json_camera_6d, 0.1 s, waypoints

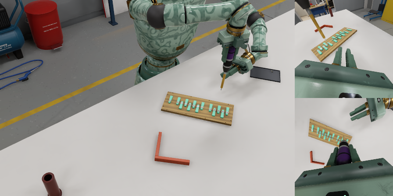R 327 -162 1184, -1 73 68, 95 -22 24, 32. L 362 -107 1377, -82 56 -11, -33 -30 89, 13. Base. Camera 1704, 1 -73 -68
{"right": {"position": [0.327, -0.162, 1.184], "rotation": [-0.324, -0.649, 0.688, 0.946, -0.218, 0.240], "gripper": 0.032}, "left": {"position": [0.362, -0.107, 1.377], "rotation": [-0.467, -0.771, -0.433, -0.329, -0.304, 0.894], "gripper": 0.013}, "base": [0.000, 0.000, 0.000]}

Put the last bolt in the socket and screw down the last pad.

{"right": {"position": [0.331, -0.122, 1.167], "rotation": [-0.198, -0.667, 0.719, 0.980, -0.130, 0.149], "gripper": 0.023}, "left": {"position": [0.372, -0.118, 1.391], "rotation": [-0.576, -0.800, -0.170, -0.126, -0.118, 0.985], "gripper": 0.008}, "base": [0.000, 0.001, 0.000]}
